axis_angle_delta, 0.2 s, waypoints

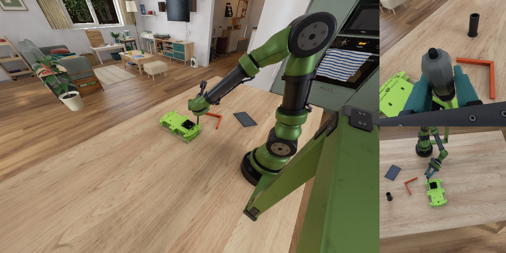R 394 -19 187, 54 -68 -50, -78 -63 1, 36. Camera 37 439 553, 50 -54 -67, -73 -68 0

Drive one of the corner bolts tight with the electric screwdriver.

position: -0.1 -0.1 -0.5; rotation: -0.97 -0.26 -0.01 0.4; gripper: 0.0
